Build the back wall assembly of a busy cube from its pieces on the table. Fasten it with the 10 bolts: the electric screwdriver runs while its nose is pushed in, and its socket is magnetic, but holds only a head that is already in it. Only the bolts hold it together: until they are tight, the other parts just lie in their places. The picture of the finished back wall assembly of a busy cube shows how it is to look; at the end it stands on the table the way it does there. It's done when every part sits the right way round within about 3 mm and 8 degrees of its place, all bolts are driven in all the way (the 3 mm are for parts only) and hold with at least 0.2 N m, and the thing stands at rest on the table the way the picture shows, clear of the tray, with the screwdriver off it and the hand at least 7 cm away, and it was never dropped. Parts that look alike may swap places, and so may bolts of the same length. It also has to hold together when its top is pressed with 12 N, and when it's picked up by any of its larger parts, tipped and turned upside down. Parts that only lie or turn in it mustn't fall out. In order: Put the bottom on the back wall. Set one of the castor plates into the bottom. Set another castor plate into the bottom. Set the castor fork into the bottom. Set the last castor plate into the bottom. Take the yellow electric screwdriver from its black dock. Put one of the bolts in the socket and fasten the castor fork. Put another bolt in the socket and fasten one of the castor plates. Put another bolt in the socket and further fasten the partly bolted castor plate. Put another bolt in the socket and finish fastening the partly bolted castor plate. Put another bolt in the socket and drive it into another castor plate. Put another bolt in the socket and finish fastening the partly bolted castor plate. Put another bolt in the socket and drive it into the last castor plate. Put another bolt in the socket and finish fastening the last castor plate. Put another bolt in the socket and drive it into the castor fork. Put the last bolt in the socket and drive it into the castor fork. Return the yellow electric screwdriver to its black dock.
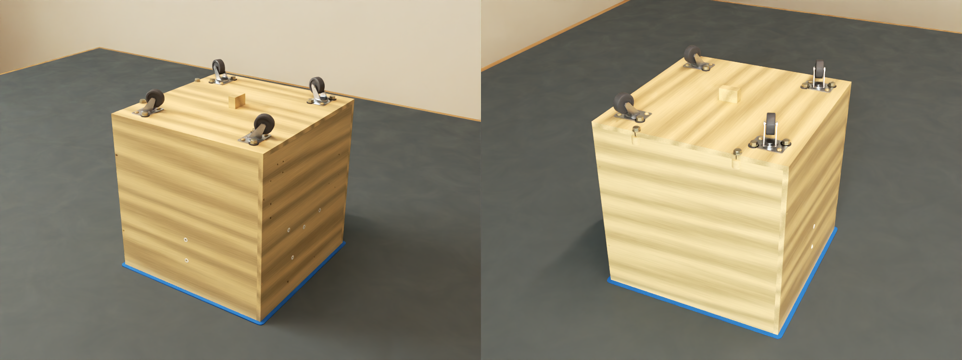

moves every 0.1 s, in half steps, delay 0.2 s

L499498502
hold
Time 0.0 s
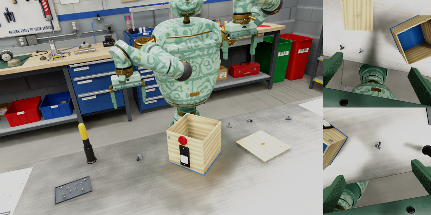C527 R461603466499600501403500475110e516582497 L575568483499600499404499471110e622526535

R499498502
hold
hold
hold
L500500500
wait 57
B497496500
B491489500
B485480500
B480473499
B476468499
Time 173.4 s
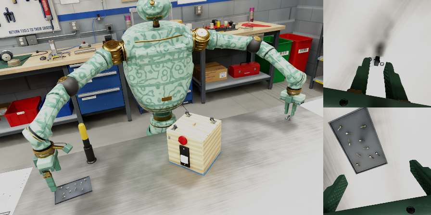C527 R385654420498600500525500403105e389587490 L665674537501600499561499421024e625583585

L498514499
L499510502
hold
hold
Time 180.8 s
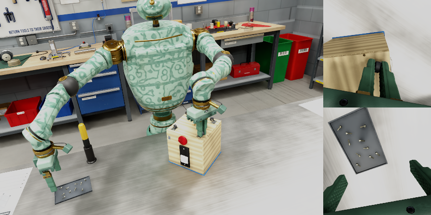C527 R385654420498600500525500403105e389586489 L531633445499600500419499442010e563579508

hold
hold
hold
hold
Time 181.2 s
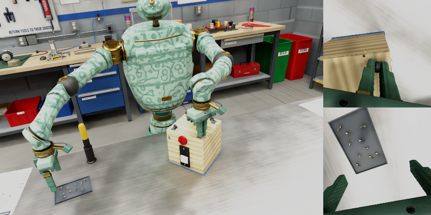C527 R385654420498600500525500403105e389586489 L531634445499600500419499442010e564580509

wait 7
L499500502498500499515
L499500502498500499514
hold
hold
hold
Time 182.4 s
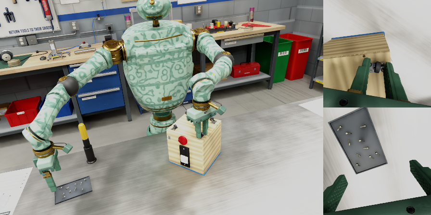C527 R385654420498600500525500403105e389586489 L531634445499600499419499442024e564580509

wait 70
L502494501
L502486501500500500505
L494476506500502500500
L484464518500504500506
L469458534500506500500
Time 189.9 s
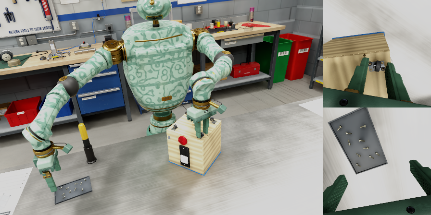C527 R385654420498600500525500403105e389586489 L531633445499600499419499442029e564580509

L450458554500510500507
L438462567502514501500
L432464571502514501506
L430468572502514501500
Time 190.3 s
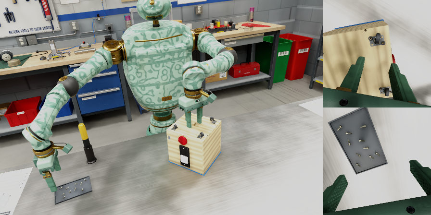C527 R385654420498600500525500403105e389586489 L523624454499600498415499447042e568576509

L429474574502514501500e489484496
L427478574502514501500
L423480573502514501500
L420484576500516500500
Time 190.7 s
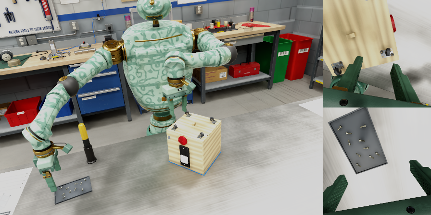C527 R385654420498600500525500403105e389586489 L508618469499600499410499456048e567571509

L421488578500516500500e459488491
L425492575502512501500
L431496569502510501500
L442500558502508501500
